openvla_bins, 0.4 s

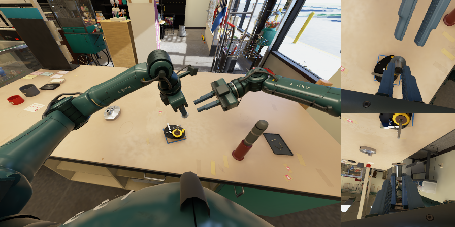R 109 -31 469, -87 40 28, 26 86 -43, 24. L 47 -14 472, 36 53 77, 27 74 -62, 14. Base. Camera 503, 0 -72 -69

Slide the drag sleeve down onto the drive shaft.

137 128 131 205 97 100 57 119 140 149 109 122 197 0 128 128 128
